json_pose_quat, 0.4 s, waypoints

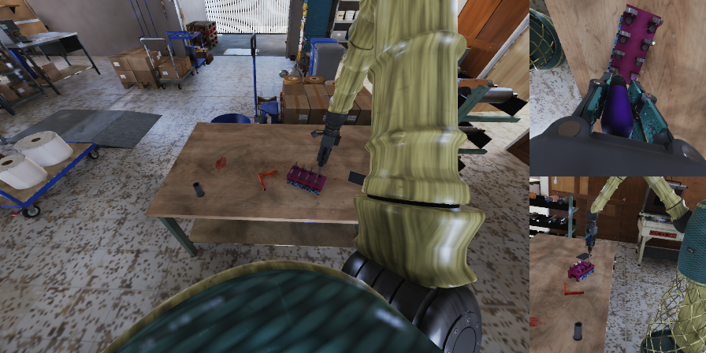R 599 -617 1028, -1 0 -100, 57 -82 -1, 29. Base. Head -27 47. Camera 121 -37 1618, 61 -31 -73, -45 -89 0
{"arm": {"position": [0.599, -0.617, 1.028], "rotation": [0.002, -0.954, -0.300, 0.002], "gripper": 0.029}, "base": [0.000, 0.000, 0.000], "head": [-0.471, 0.819]}

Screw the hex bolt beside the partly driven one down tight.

{"arm": {"position": [0.599, -0.616, 1.027], "gripper": 0.015}, "base": [0.000, 0.000, -0.001]}
